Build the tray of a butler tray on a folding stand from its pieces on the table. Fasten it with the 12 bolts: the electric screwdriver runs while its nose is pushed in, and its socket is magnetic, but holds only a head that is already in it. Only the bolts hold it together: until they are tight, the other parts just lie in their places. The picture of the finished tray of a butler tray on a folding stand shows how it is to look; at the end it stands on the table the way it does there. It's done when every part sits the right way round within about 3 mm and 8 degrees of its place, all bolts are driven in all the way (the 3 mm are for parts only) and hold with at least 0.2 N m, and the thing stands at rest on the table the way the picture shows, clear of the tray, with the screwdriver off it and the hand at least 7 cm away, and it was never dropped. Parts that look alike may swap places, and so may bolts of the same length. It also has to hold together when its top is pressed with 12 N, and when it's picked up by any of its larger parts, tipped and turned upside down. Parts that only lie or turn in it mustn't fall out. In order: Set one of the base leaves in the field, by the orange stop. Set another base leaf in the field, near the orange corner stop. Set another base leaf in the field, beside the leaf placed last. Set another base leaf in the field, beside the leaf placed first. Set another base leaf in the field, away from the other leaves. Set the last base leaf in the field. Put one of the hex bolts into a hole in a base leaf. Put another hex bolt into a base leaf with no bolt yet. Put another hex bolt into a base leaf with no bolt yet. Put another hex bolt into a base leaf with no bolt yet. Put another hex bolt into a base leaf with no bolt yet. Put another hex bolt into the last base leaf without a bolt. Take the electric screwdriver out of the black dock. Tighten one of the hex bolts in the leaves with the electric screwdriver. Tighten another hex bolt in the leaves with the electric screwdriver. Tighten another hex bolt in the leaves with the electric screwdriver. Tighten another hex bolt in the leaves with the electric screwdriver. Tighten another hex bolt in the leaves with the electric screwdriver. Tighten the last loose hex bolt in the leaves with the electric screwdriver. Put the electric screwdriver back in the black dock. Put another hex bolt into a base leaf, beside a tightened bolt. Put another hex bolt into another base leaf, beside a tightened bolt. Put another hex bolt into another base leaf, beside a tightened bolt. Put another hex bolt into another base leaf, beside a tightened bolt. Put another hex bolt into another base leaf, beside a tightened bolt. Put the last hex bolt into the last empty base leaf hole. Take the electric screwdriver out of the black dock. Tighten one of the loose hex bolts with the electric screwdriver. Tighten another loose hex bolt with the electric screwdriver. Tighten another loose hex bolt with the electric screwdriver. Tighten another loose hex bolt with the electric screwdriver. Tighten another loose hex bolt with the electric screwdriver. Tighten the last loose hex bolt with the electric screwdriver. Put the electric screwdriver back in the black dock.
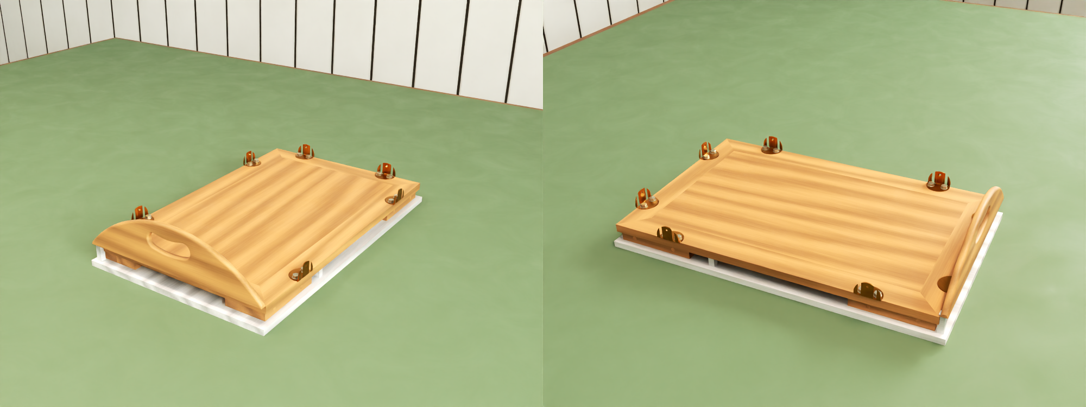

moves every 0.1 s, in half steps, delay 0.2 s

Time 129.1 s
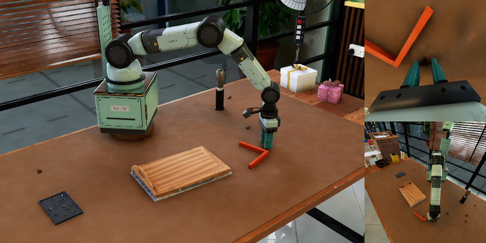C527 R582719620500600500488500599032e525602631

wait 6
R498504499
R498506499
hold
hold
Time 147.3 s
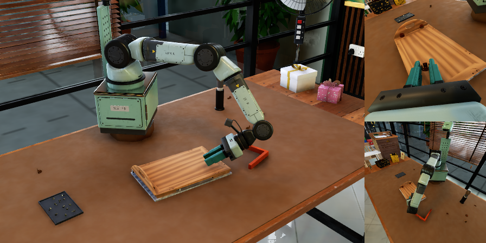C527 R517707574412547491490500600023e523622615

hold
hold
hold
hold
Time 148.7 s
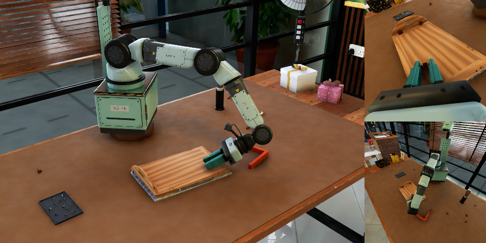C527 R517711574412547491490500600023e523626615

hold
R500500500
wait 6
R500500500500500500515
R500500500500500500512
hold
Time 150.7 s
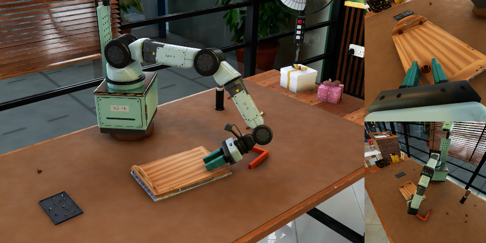C527 R517711574412547491490500600035e523626615

R501482498500498500500
R500480500500494497500
R499482502501488491479
R499486502502480487500
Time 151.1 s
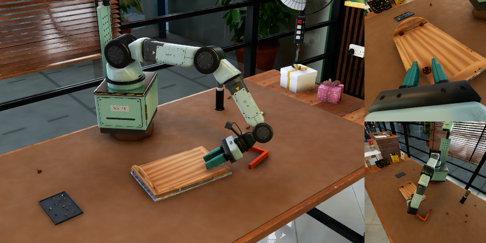C527 R517709574412547491490500599035e523624615

R500490503504474483500
R502492504506470482500
R501494506508468479500
R500496510508468479500
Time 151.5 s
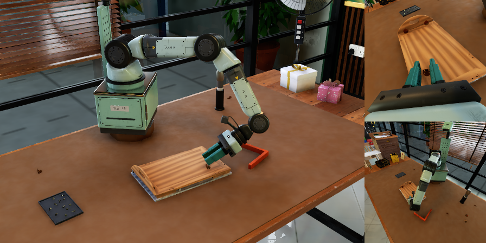C527 R517706574420556479474500597013e524608621

R500496510508468479500
R501498508510468480500
R500498507511468481500
R500498507513468482500
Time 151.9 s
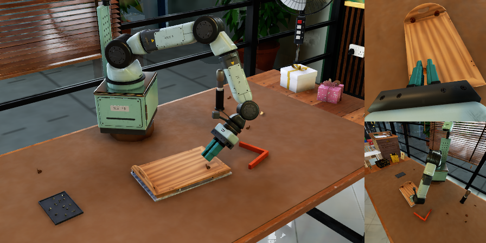C527 R517705576434568466455500589014e522597625

R500498507514468483500
R500498507514470483500
R501496508516468484500
R500496507518468486500
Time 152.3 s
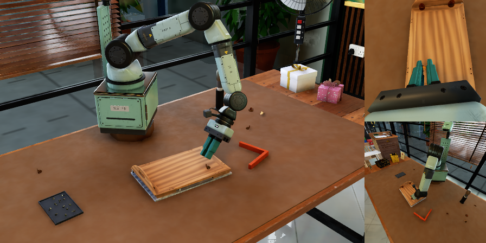C527 R517705577453578460435500576014e518586628

R500498507518468486500
R500500507518468486500
R500500507518468488500
R498498506520468490500
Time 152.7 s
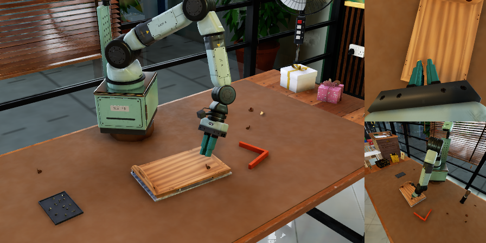C527 R517704579474589462417500556014e512576626

R498498506521468491500
R501498506521470491500
R501500506520468492500
R500498507522468493500
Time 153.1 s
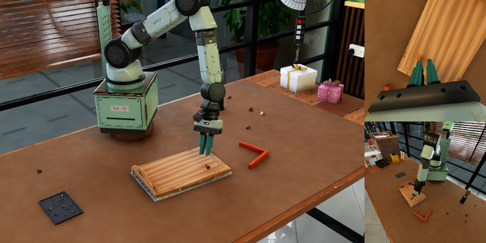C527 R517704580487594469408500538014e507572621

R499498509522468496500
R500498507521468498500
R501500508523468499500
R501502506521472498500
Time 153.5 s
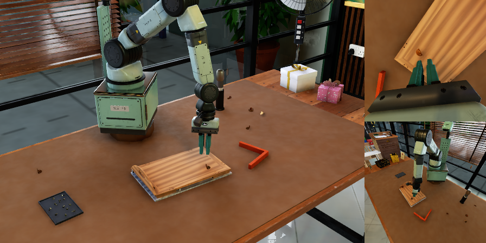C527 R517704582498599484401500513014e492569603

R501504498518478498500
R502512494513482499500
R503516490507490500500
R501516488504494501500
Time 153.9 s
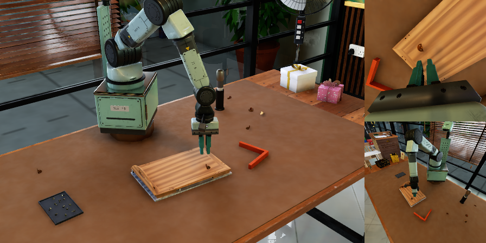C527 R517704583500600498400500494014e481573590

R501512491
R499508494
hold
hold
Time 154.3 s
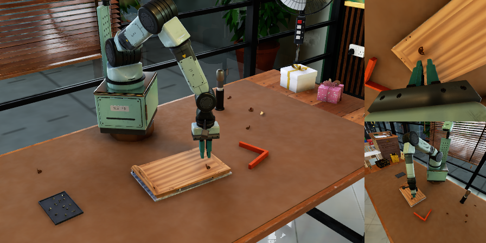C527 R518707581500600500401500490014e480576586

hold
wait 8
R500502497
R500504493
R500510486
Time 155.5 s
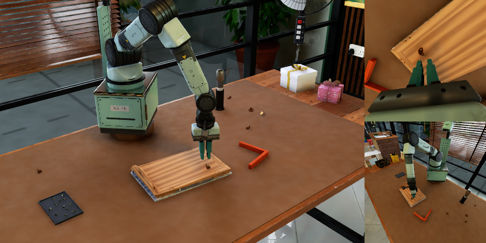C527 R518707581500600500401500490014e480576586

R503516478
R502520477
R502518487500498500500
R501516496
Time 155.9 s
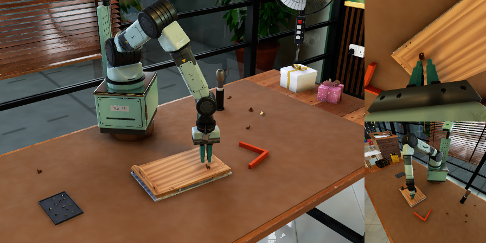C527 R518710577500600500401500490014e479579584

R501510498
R500508500
R500506500
R500504500
